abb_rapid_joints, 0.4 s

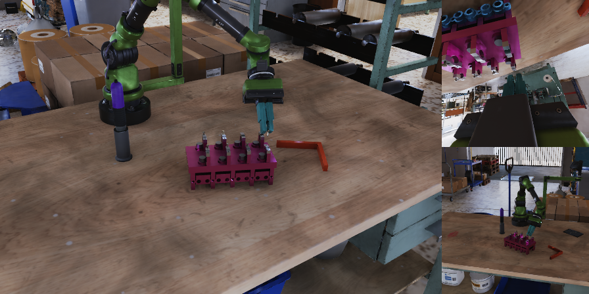R joints -16 35 19 91 -82 57 -96, 537 166 145, 61 -28 -74, 43 90 1, 6. Camera 1270 -463 631, -72 49 -49, 55 84 2
MoveAbsJ [-15.5,34.7,19.4,91.4,-82.2,57.2,-96.3], vmax, fine, tool0;
g_MoveTo 6.0;

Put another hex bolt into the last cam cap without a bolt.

MoveAbsJ [-16.0,36.0,18.5,92.4,-83.9,55.6,-93.0], vmax, fine, tool0;
g_MoveTo 0.0;
